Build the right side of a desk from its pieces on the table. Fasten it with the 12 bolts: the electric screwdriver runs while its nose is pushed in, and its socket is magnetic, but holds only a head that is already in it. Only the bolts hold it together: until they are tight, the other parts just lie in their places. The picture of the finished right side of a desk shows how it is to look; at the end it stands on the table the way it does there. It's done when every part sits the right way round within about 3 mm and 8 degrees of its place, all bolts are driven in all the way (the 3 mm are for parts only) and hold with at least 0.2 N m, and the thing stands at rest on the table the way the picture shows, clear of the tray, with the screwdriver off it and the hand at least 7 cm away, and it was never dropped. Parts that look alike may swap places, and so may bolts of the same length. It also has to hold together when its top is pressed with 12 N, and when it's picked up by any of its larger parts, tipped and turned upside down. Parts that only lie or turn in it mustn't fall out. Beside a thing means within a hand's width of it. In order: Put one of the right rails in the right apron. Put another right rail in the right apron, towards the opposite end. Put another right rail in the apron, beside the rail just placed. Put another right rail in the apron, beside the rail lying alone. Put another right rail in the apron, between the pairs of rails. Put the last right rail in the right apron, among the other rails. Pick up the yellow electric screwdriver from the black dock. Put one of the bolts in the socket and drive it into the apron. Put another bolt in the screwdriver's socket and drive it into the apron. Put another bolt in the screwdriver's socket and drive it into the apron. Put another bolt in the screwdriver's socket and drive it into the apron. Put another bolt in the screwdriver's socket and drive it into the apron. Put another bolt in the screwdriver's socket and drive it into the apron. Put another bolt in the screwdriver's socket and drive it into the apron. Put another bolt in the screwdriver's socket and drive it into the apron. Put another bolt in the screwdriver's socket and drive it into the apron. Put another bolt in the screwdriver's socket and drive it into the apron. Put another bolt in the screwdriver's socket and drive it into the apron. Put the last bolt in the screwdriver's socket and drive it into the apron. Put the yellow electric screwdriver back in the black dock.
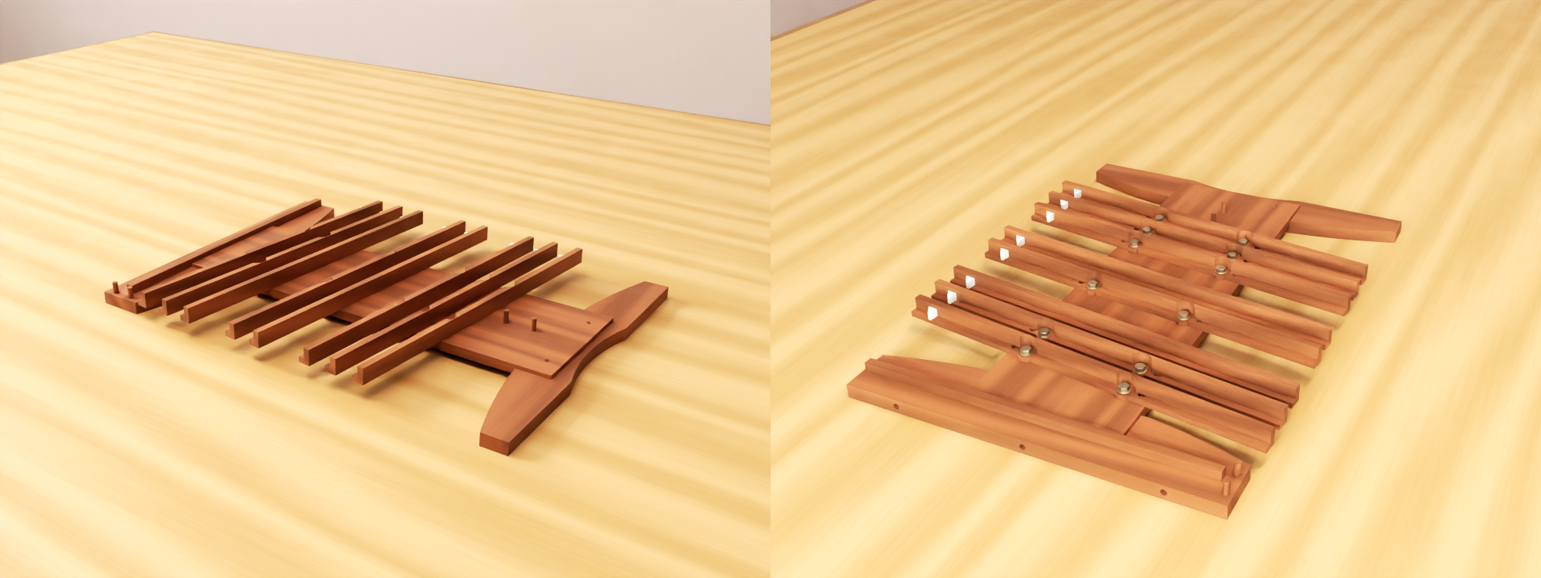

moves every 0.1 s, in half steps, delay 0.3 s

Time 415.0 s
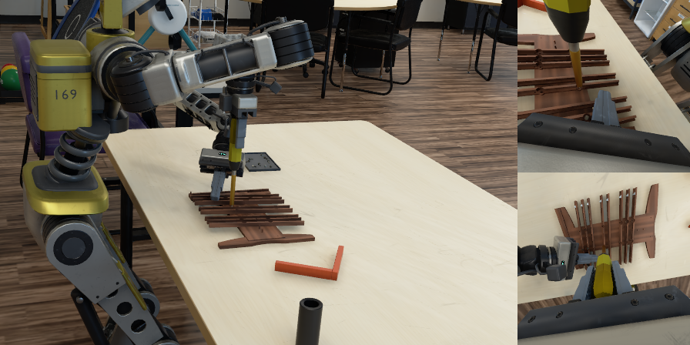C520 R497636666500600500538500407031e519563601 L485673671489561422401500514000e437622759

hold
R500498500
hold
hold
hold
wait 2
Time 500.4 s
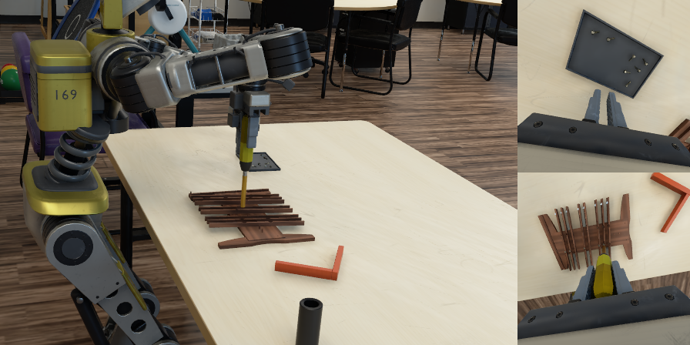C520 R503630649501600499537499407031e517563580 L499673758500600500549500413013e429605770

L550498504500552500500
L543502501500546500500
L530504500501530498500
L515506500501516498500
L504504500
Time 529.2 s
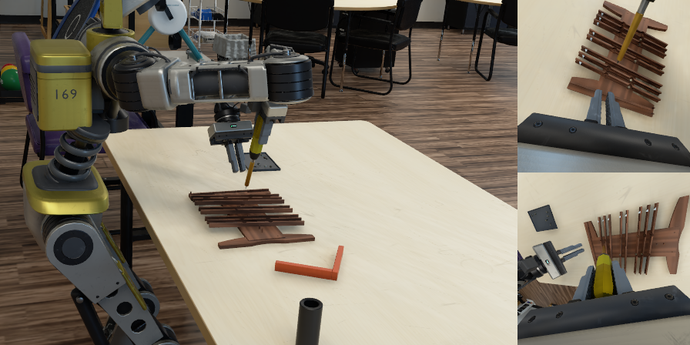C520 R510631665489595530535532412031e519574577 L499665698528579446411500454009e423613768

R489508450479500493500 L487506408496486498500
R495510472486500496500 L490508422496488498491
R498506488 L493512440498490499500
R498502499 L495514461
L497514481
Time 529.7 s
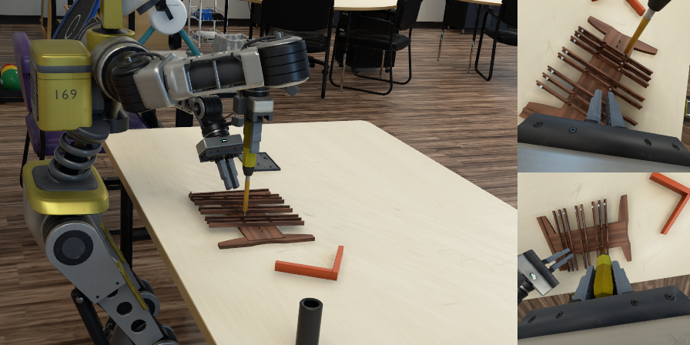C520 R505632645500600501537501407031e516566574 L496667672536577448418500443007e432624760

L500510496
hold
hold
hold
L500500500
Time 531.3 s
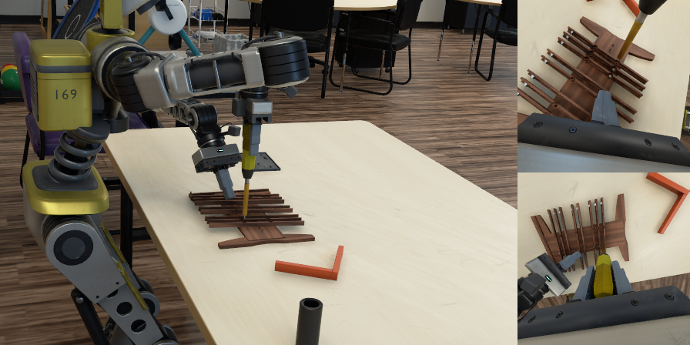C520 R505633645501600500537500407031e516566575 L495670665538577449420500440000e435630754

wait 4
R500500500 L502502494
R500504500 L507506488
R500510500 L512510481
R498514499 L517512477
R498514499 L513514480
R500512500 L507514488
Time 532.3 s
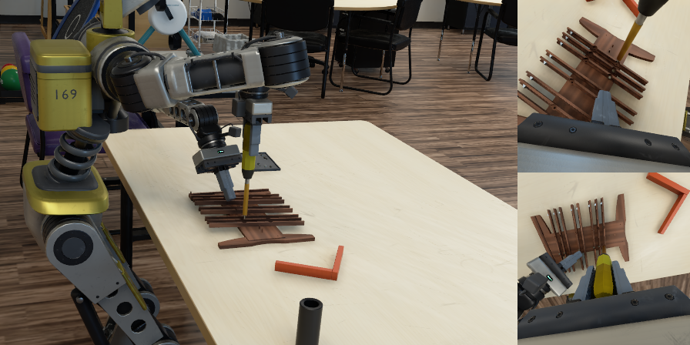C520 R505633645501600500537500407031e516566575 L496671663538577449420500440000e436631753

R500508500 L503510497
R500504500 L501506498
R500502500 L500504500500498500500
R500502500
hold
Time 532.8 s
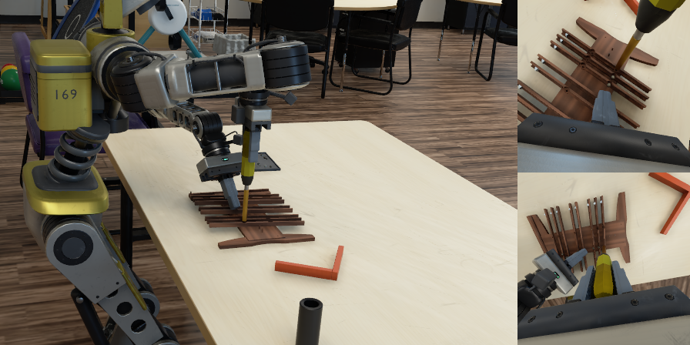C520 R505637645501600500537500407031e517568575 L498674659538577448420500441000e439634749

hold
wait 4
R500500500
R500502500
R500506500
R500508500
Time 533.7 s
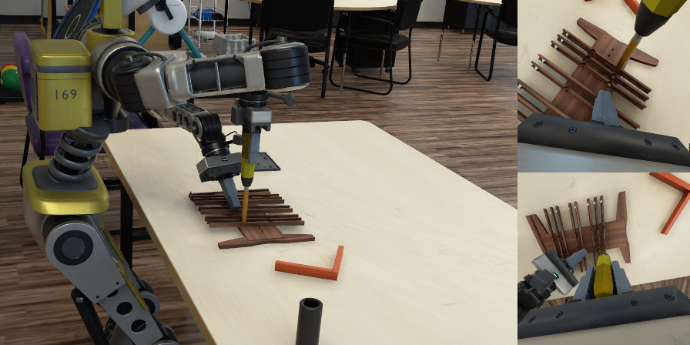C520 R505638644501600500537500407031e517568575 L498674659538577449420500440000e439634749

R500512500
R500512500
R500510500
hold
hold
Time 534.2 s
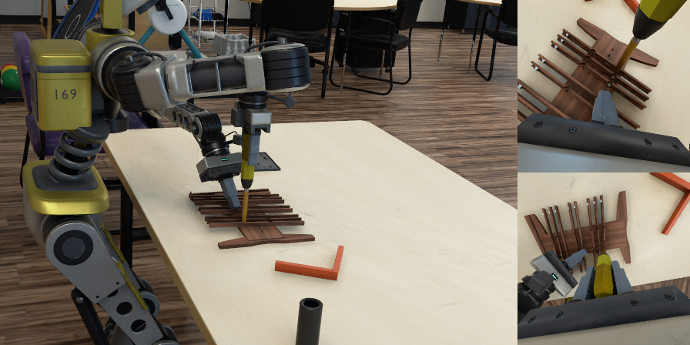C520 R505639645501600500537499407031e517568576 L498674659538577449420500440000e439634749

hold
R501508498
hold
hold
R500508500
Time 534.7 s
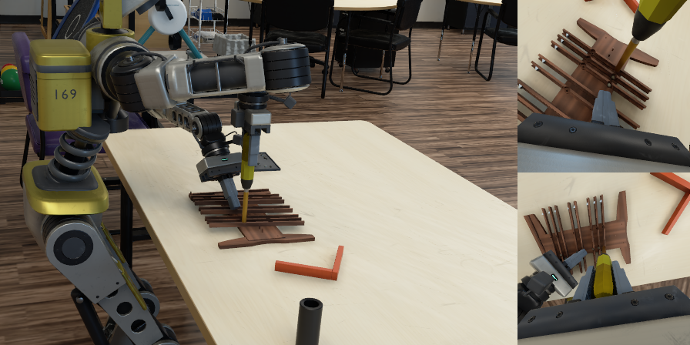C520 R505639645501600500537499407031e517569576 L498674659539577449420500440000e439634749

hold
R500510500
hold
hold
hold
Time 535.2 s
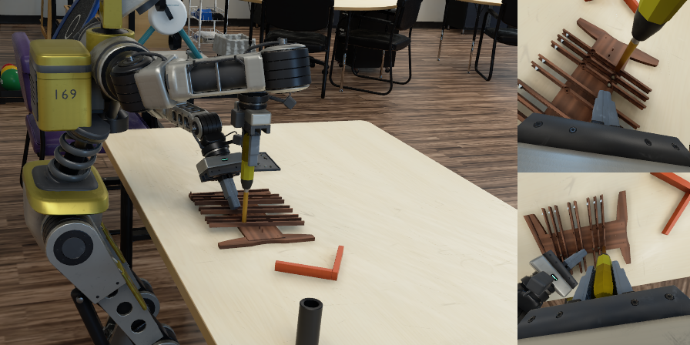C520 R505639645501600500537499407031e517569576 L498674659539577449420500440000e439634749

hold
hold
hold
hold
hold
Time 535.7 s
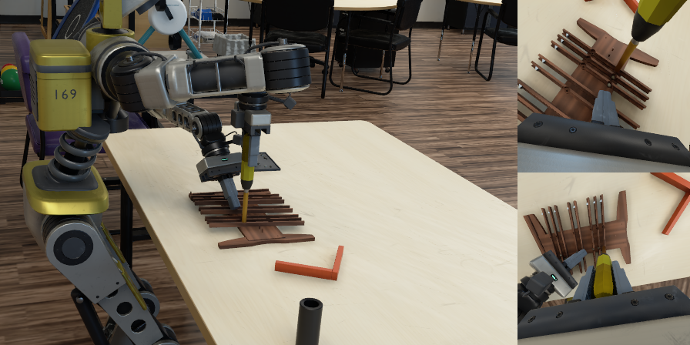C520 R505639645501600499537499407031e517569576 L498674659539577449420500440000e439634749

hold
hold
R500510500
hold
hold
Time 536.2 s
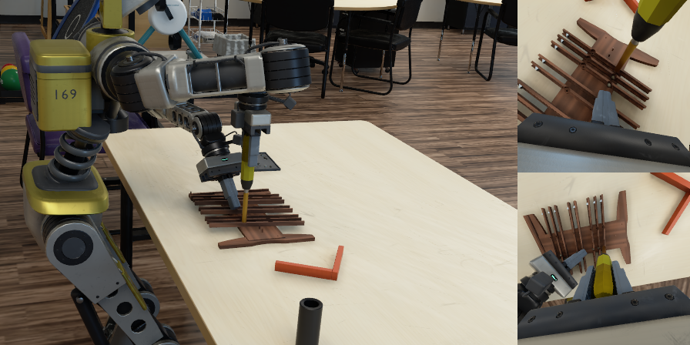C520 R505639645501600500537499407031e517569576 L498674659538577449420500440000e439634749

hold
hold
R501508498
hold
R502508501
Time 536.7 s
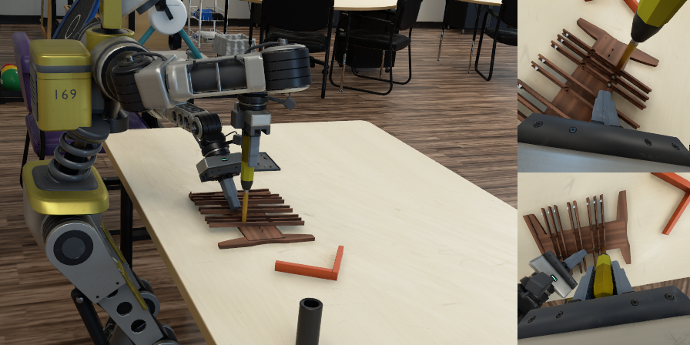C520 R505640645501600499537499407031e517569576 L498674659539577449420500440000e439634749

hold
hold
R500508500
R500510500
hold
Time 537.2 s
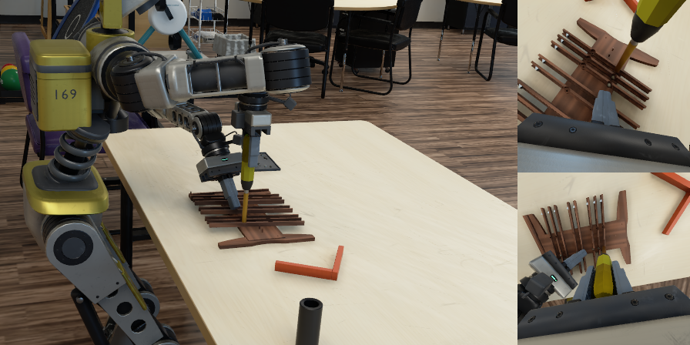C520 R505640645500600499537499407031e517569576 L498674659539577449420500440000e439634749

hold
hold
R501510498
R501508498
hold
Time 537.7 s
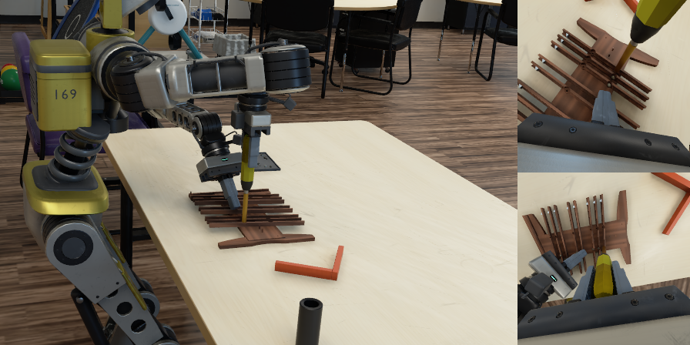C520 R505640645500600499537499407031e517569576 L498674659539577449420500440000e439634749

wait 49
R502506501
R500504500
R501496498
R501486498
R501474498
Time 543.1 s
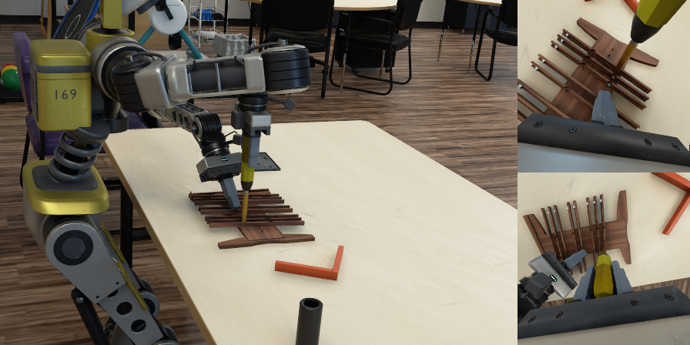C520 R505640645500600500537499407031e517569576 L498674659539577449420500440000e439634749

R498460499e493474497
R497462501 L500502500
R499470502 L502496501
R500480500 L503486508503504499500
R500488500 L504476515506508496514
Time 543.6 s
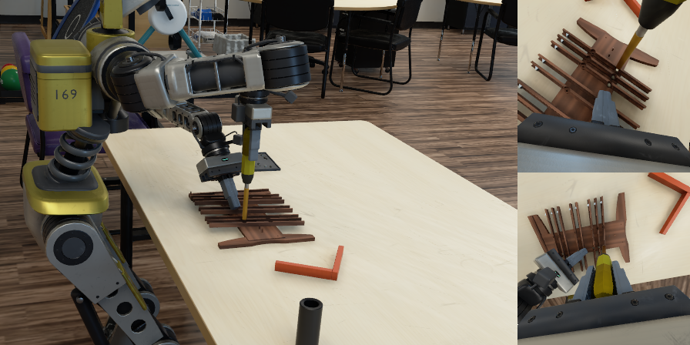C520 R505634644501600500537500407031e516566575 L498674659538577449420500440000e439634749

L507476535514518493511
L510480557524530489500
L515490581532540487500
L520500596537550485500
L521504603537556485500
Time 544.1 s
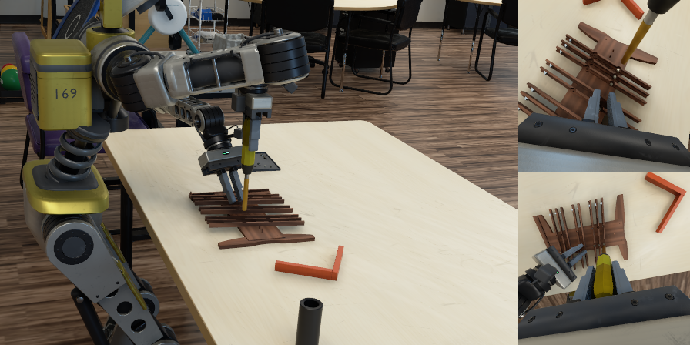C520 R505630644501600500537500407031e515564574 L499670663537579450416505446011e440629751

L517504603536558487500
L517504603535558489500
L516504600534560491500
L518504601534562493500
L518504601533562495500
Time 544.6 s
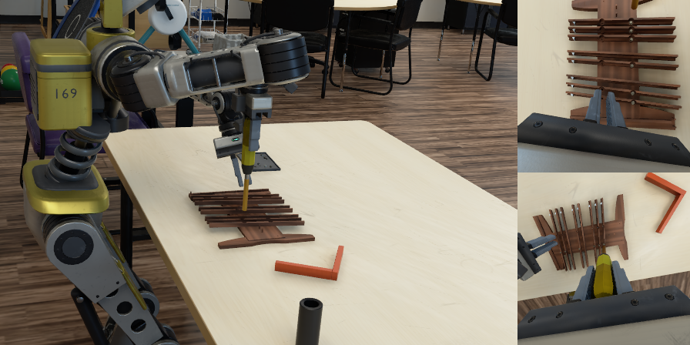C520 R505630644501600500537500407031e515564574 L504669688528588462404527493011e440613762

L519504604530562496500
L518504601529564499500
L518504601528566501500
L518502601525566502500
L518504601524564506500
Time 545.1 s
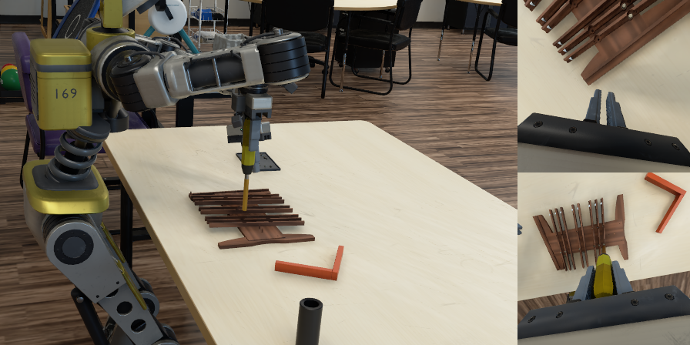C520 R505630644501600500537500407031e516564574 L509670716516596478419526553011e439604765

L516506598521562507500
L514510584517554505500
L512510564513542506500
L508510538509526504500
L505508519506512502500
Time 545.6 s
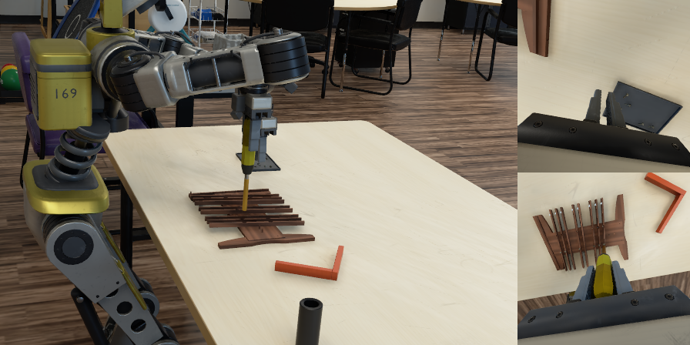C520 R505630644501600500537500407031e516564574 L513671743504600494464507593011e443600765

hold
hold
hold
hold
hold
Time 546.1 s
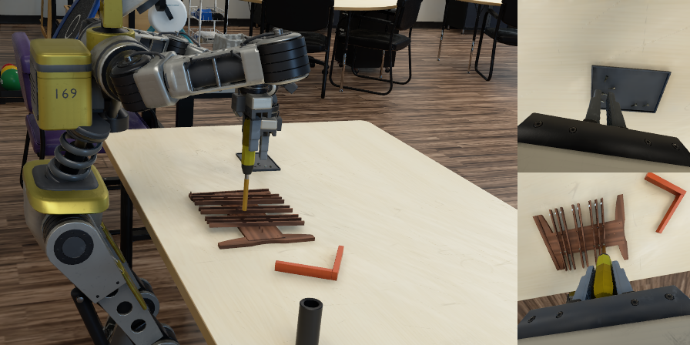C520 R505630644501600500537500407031e516564574 L515673753500600500485500599011e446600763

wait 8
L500502500
L496504498
L490508498501500498500
L483514499
L479520498499498497500
L482522497499498497500
L486522498501498498500
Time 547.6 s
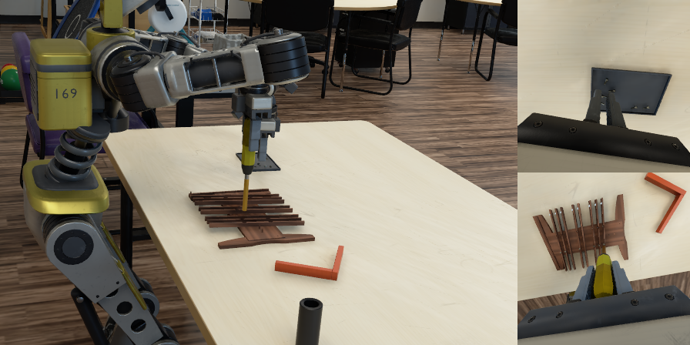C520 R505630644500600500537500407031e516564574 L513674753501600501484500599011e445601763

L492518499
L496512500
L500506500
hold
L500504500500500500489
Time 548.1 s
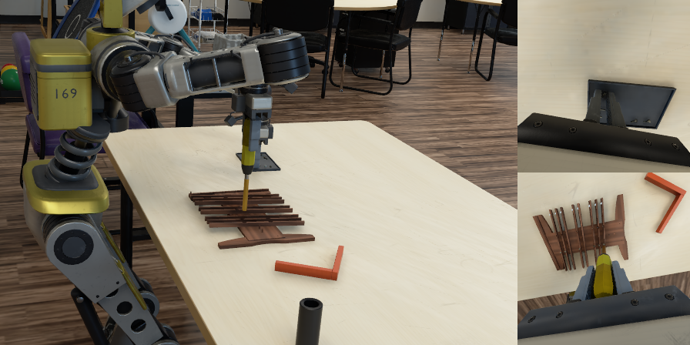C520 R505630644501600500537500407031e516564574 L510680752502600501483500599011e441603765

hold
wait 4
L498502499
L494502498
L492500499
L492500499
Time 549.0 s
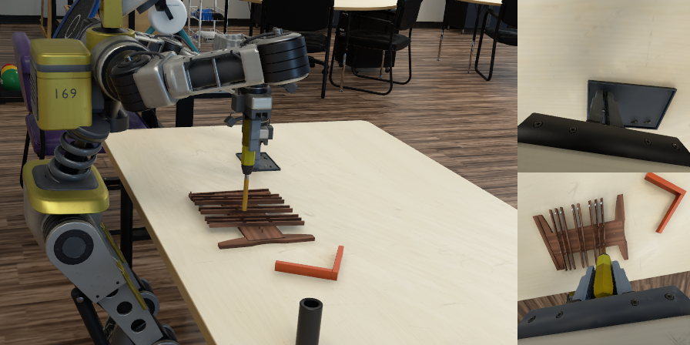C520 R505630644501600500537500407031e516564574 L510680752502600501483500599006e441603765

L492500499
hold
L498500499500500500514
L500500500500500500505
hold
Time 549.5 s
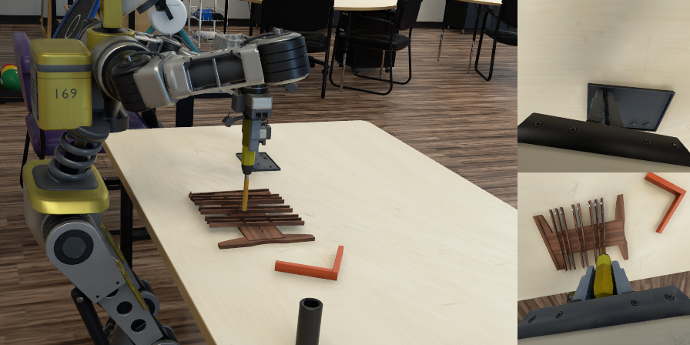C520 R505630644500600500537500407031e516564574 L508680752502600501483500599006e440603766

hold
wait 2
L503500499
L506500501
L508500501
L508502501
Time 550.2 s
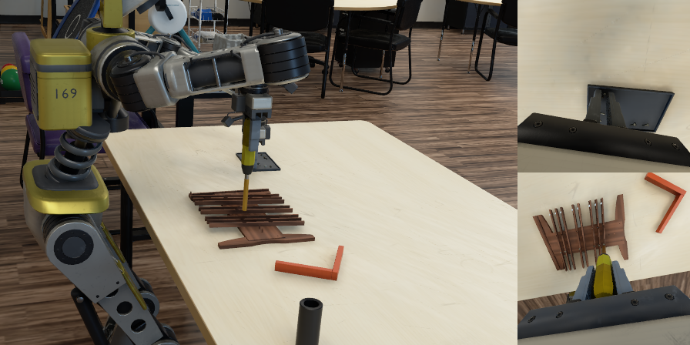C520 R505630644501600500537500407031e516564574 L508680752502600501483500599011e440603766

L508502501
hold
hold
hold
L500502500500500500489
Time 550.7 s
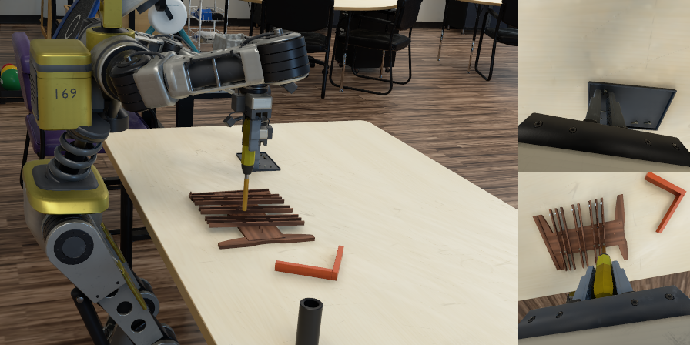C520 R505630644501600500537500407031e516564574 L510680752502600501483500599011e441603765

hold
hold
hold
hold
hold
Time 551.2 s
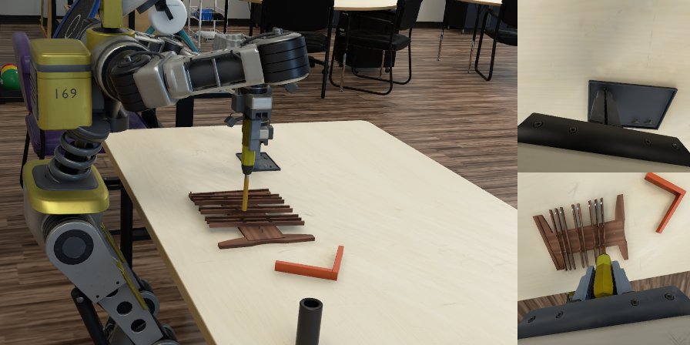C520 R505630644501600500537500407031e516564574 L510680752502600501483500599001e441603765

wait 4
R501498503
R504500511504500502500 L498498499
R506502522509500504500 L498492499
R511502546519500506500 L497480492498494499500
R514504569530500511500 L496470485494486498500
R518508590539500515500 L492472477488470497500e484484513
R521508603545500517500 L490478467482454497500
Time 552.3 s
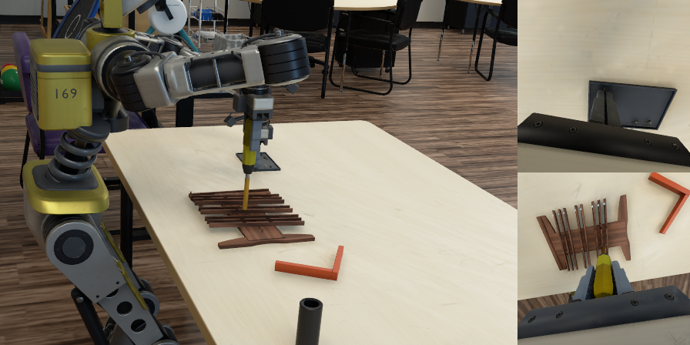C520 R505630647499600503537503407031e516565575 L510679752502600501483500599001e441603765

R522506612547500518500 L489484460475438498500
R522506612547500518500e514546532 L488490458469428502500
R519504597541500516500 L489494454465422505500
R516502579534502512500 L488494451464422508500
R510498552523502508500 L487492453464424513500
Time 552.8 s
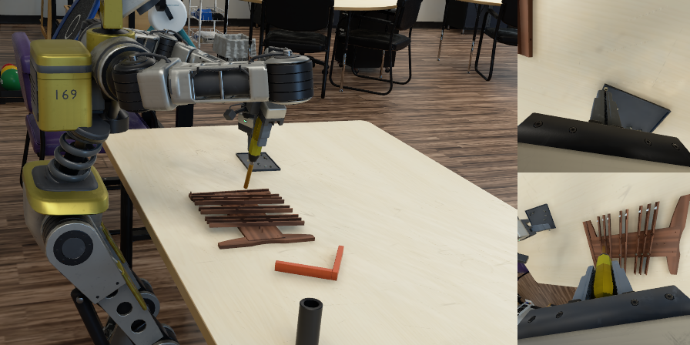C520 R510633671486592537534540415031e519576579 L507673745506599489451513586001e436601768

R505498528514500504500 L487492455462426517500
L488490456461426520500
R498498504 L487490453460428522500
L488490458462436523500e476502505
L488492462464446524500
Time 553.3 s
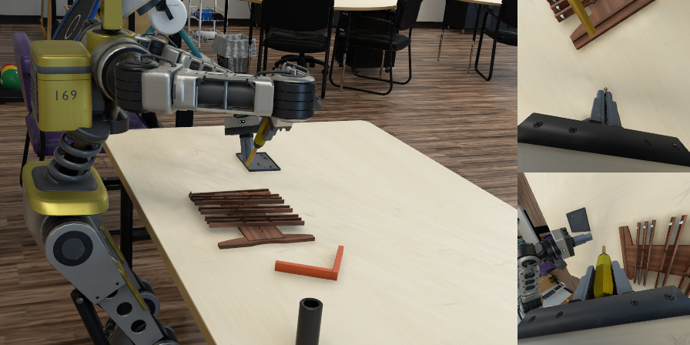C520 R514634689477577559528564428031e522584585 L504671732514592465407525526001e429604770

L492494473472460519500
L494496482484476513500
L499496493492488508500
L499498497497496503500
hold
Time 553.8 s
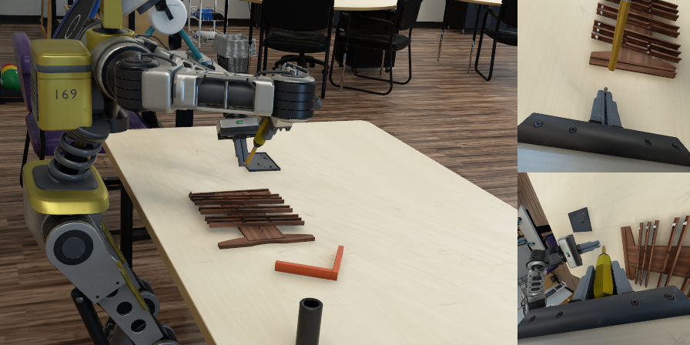C520 R514634690477577560528564428031e522584585 L501669722522581446405504468001e423605771

hold
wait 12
L501500498
L500502496
L500502489
L503500482
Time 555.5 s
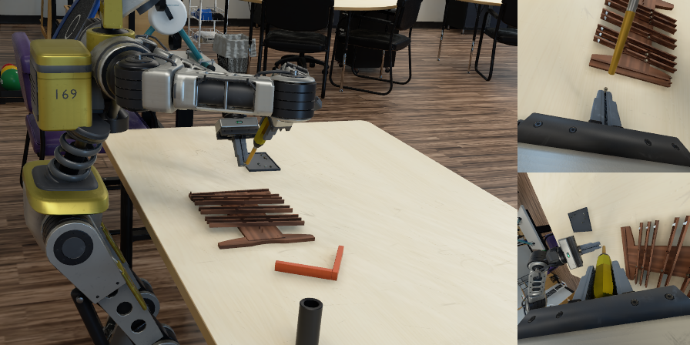C520 R514634690477577560528564428031e522584585 L501668721522580444407500463001e422605771

L504498480
L506496481
L504494485
L504490491
L503488493
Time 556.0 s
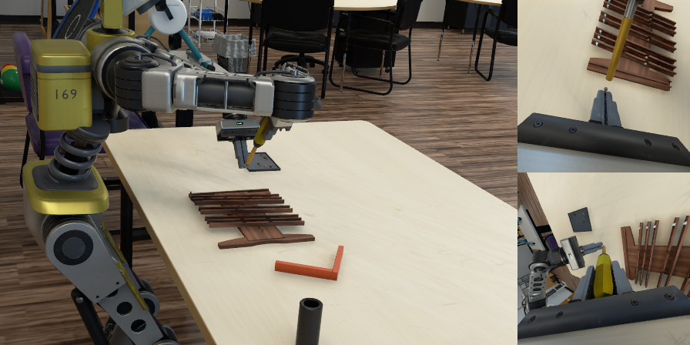C520 R514634690477577560528564428031e522584585 L502668717522580444407499463001e424606771

L503488493
L501490492
L501488492
L504486491
L504486491
